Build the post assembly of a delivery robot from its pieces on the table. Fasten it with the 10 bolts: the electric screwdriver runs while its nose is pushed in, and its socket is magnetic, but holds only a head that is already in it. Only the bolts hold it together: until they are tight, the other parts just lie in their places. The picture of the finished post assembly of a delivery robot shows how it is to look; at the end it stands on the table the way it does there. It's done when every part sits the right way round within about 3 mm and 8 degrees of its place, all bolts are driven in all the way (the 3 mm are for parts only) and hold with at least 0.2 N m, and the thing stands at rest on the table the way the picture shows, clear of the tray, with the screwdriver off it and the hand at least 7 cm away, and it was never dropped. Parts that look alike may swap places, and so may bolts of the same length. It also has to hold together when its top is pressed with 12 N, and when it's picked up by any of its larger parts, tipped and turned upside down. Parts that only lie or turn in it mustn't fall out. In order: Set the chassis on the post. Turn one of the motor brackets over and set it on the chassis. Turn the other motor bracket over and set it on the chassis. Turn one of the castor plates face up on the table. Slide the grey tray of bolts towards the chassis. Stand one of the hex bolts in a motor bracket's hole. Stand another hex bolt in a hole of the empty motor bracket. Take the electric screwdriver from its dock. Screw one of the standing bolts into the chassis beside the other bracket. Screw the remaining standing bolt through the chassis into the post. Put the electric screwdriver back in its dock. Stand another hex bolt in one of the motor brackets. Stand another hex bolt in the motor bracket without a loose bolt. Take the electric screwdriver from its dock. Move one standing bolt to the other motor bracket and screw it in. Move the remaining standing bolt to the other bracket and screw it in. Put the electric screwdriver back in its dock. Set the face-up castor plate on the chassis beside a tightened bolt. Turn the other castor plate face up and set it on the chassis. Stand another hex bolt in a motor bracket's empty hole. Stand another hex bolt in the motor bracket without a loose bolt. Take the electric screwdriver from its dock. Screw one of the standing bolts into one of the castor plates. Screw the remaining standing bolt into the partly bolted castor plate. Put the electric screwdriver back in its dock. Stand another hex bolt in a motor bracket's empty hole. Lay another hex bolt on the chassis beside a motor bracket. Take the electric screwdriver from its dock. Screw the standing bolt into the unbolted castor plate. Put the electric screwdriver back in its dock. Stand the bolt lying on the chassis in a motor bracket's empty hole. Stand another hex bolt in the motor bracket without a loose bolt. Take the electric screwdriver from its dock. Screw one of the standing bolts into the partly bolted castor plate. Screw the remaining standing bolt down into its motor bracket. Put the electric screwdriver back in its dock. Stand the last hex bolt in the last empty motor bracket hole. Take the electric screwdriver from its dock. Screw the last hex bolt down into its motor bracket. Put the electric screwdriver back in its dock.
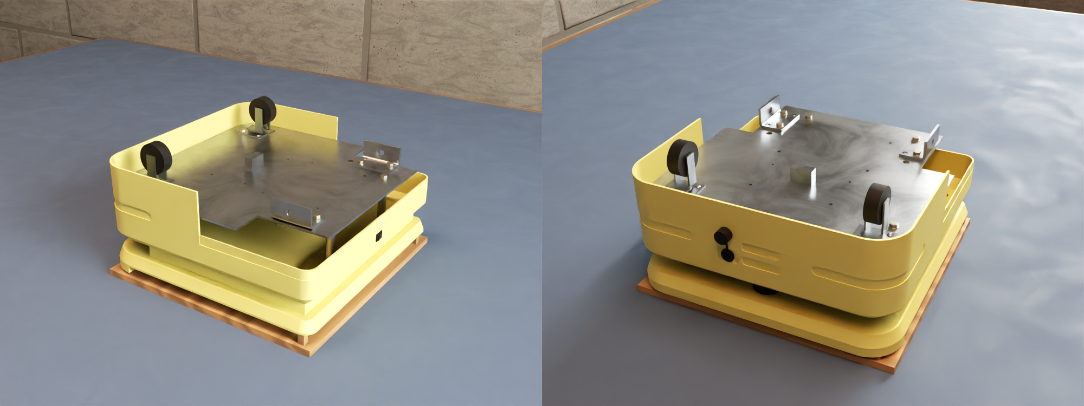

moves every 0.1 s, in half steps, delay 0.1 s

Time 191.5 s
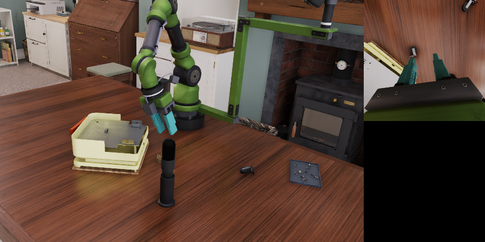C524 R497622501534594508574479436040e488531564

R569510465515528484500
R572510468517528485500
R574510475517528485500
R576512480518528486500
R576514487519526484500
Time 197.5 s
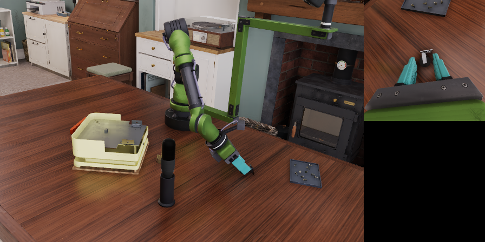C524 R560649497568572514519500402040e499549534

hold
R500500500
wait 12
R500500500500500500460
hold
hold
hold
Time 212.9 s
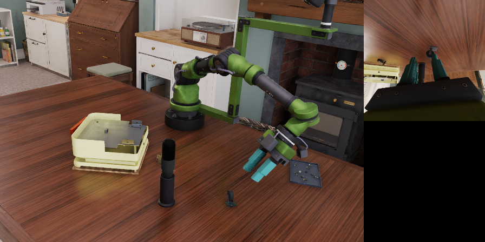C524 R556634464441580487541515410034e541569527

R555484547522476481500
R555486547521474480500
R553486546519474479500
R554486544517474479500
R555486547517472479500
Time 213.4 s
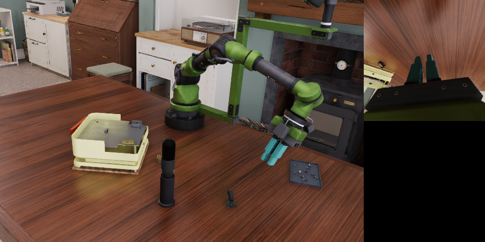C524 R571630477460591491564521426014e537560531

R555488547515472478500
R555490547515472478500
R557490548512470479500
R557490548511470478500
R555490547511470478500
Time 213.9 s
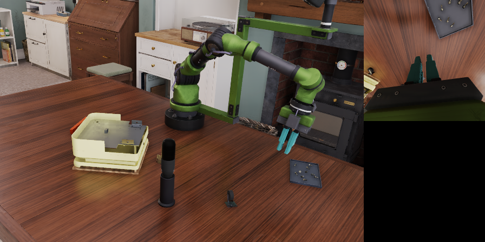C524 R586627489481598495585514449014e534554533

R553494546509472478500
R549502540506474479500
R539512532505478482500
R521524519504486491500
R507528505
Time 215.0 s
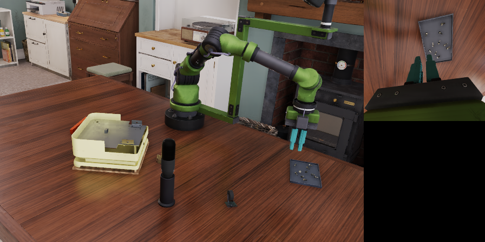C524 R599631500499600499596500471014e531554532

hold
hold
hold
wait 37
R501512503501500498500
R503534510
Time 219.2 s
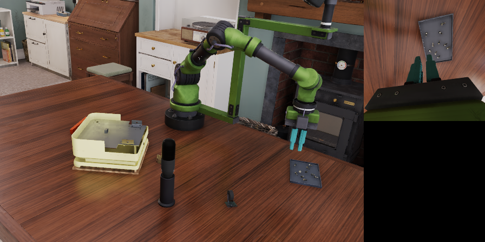C524 R598631500499600499596500471014e535550537

R504556512
R504568512501500498500
R501568509
R500556504
R500536500
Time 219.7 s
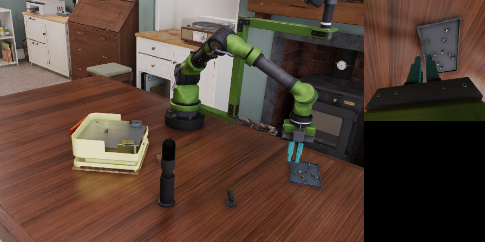C524 R599644502501600500596499471014e536554534

R500516500
hold
hold
hold
Re512490513
hold
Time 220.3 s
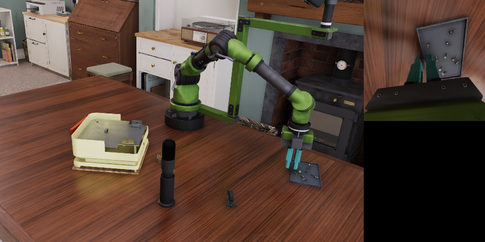C524 R599649502501600500596499471014e537556533

hold
hold
R500504500500498500500
R500508500501498503500
R500508500
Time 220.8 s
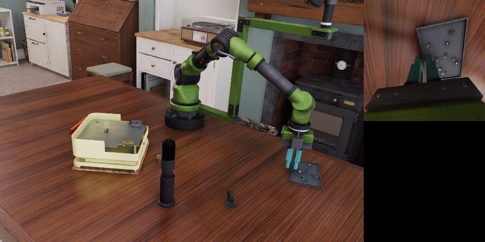C524 R599649502501600500596499472014e538555534

R500508500
R500508500
R500506500
R500506500
R498506499
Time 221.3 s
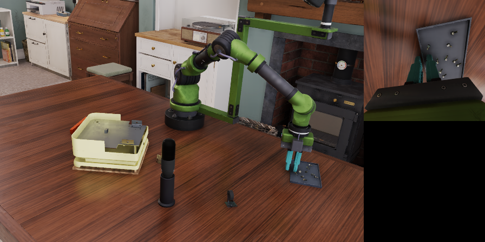C524 R599651503500600500596500472014e539556534

R500508500
R500500500
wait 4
R500500500500500500494
hold
hold
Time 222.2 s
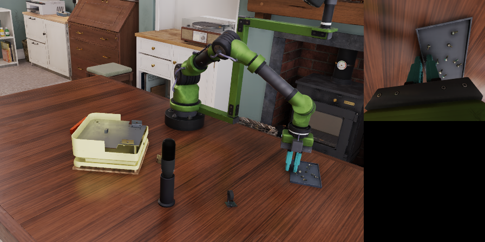C524 R599652502500600500596500472014e539556534

hold
R500500500500500500497
hold
R503500499500500500497
hold
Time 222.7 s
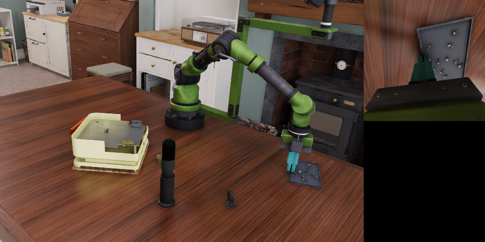C524 R599652503499600500596501472003e539556534

hold
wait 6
R496500499499496497500
R486502497499492497500
R472502494499486497500
R458502492500482500500
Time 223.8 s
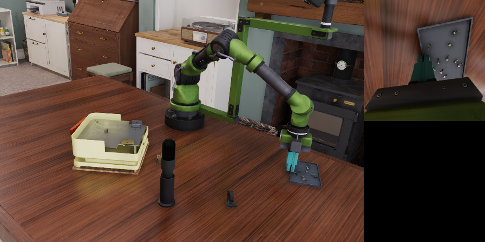C524 R598652502501600500597499475003e538556534

R448502491499482502500
R444502489499484502500
R442502488501488503500
R444502489501488503500
R442502488499488504500
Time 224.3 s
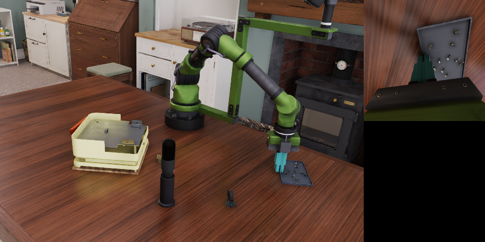C524 R587652501502600500600498491003e530553533

R442502490499490504500
R446502490499490502500
R448502491499490502500
R446502490499490502500
R446502490499492502500
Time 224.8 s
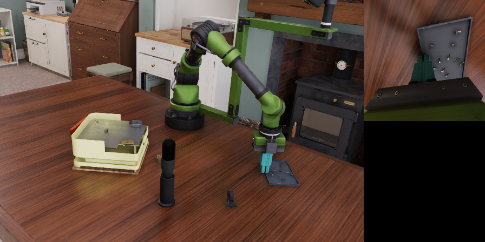C524 R575652499502600500600498500003e522549534

R448502491499492502500
R448502491499494502500
R448502491499494504500
R446502490499494504500
R447502492
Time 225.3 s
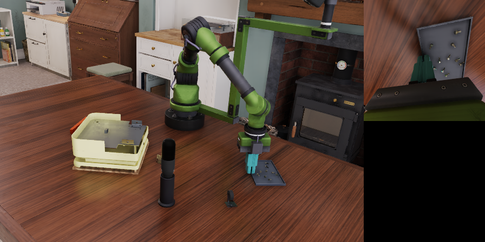C524 R563652497502600500600498507003e514547535

R446502490499496502500
R446502490499496502500
R446502490499496502500
R447502492
R447502492499496502500
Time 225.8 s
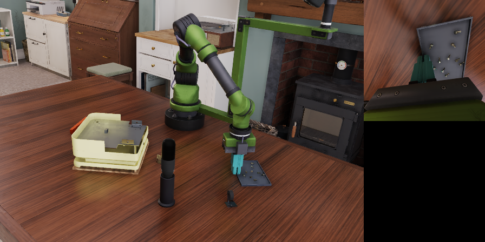C524 R550652495502600500599498510003e507545537

R448502491
R448502491
R450502491499498502500
R453502493
R462502494
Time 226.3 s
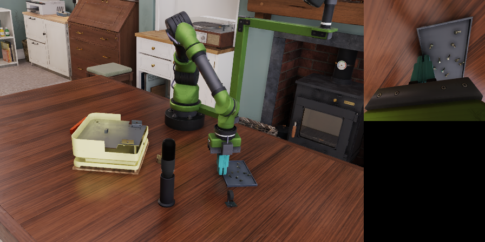C524 R539652493502600500599498513003e501544538

R468502494
R476502495
hold
hold
hold
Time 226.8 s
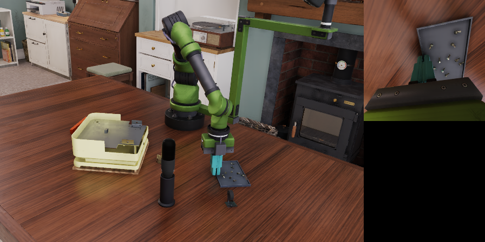C524 R535652493502600500599498513003e498544539

hold
hold
hold
hold
hold
hold
hold
hold
hold
hold
hold
R494502500501500503500
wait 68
R494502500499500502515
R494502500499500502507
hold
hold
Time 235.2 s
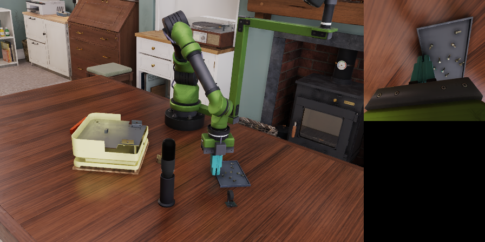C524 R534652492501600500599499513005e498544539

R500500500
R501486498500498500500
R501464498500496500500
R517442496499488502500
R537430493499478502500
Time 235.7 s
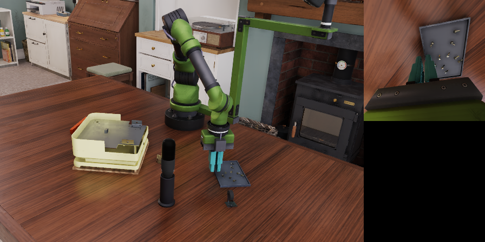C524 R534647492501600500599499515010e498542541

R549434491501472503500
R549444491501474503504
R541458494499480502500
R527470496499486502500
R516482498500492500500
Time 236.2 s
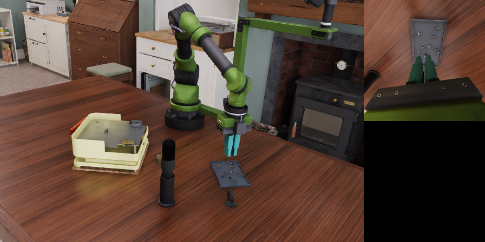C524 R545632490499600500593501536013e503538544

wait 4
R500500500500500500503
hold
hold
hold
R500500500500500500494
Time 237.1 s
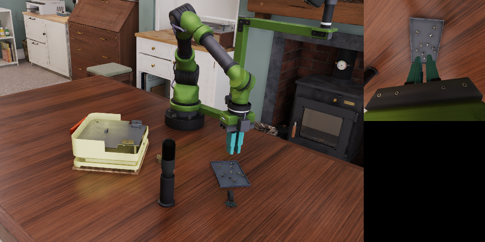C524 R546631490499600500593501538017e504538544

Re524490509
hold
R501500498500500500504
hold
R500500500
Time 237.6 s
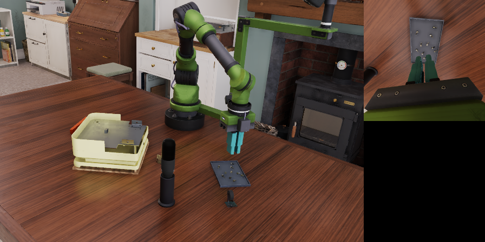C524 R547631490499600500593501538011e507537546

hold
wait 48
R500502500503502499500
R498502499505508498500
R497504497513516494500
R498506495518522492500
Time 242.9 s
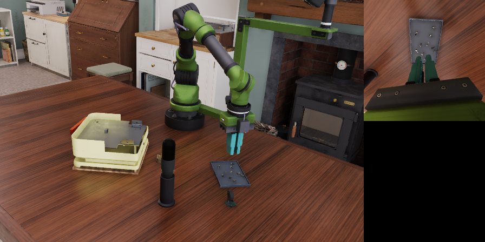C524 R546631490500600503594499534011e506538545

R498508495521526491500
R496508494522526493500
R496508494524526494500
R498508495526526495500
R498508495526526495500
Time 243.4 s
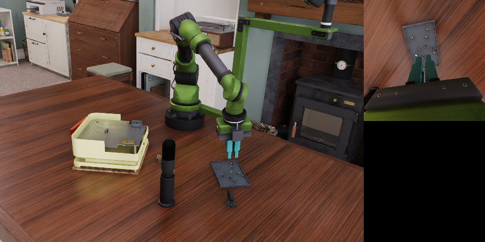C524 R545633488510597522599488510011e504544538

R496508494525526497500
R496506494524524499500
R498506495526524499500
R496506494526524499500
R496506494528524500500
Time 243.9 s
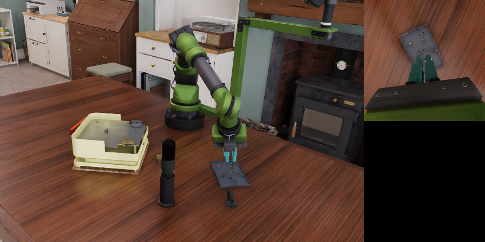C524 R545635487519589541598486484011e504553530

R496506494528522500500
R498506495527522502500
R496506494526520504500
R496506494525518503500
R498504495520514503500
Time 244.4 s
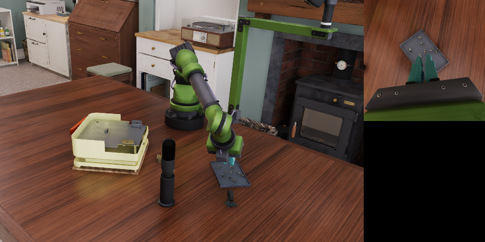C524 R543636485528577557592495462011e505565523

R499502497514510503500
R498502499508506501500
R498500499
R500500500502500501500
hold
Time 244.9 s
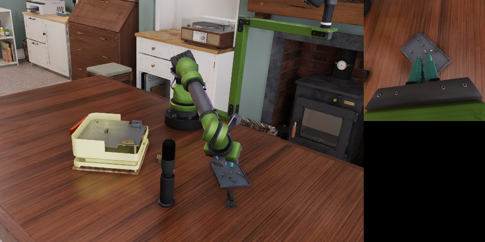C524 R543637485531572562590500456011e506571520

hold
Re518492503
hold
hold
hold
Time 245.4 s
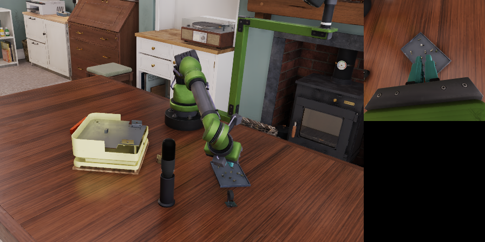C524 R543637485530572562590500456011e509570520

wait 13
R503504508
R510510519
R516518532
R520522538
R518528537
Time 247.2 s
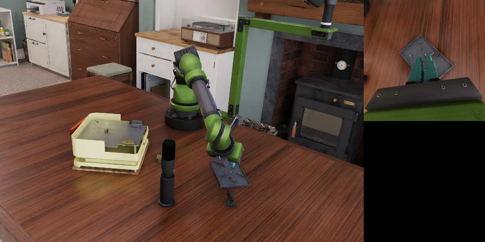C524 R546640490530572562590500456011e508567522

R516532532
R511532521501502498500
R508524514
R502514505
R501506503
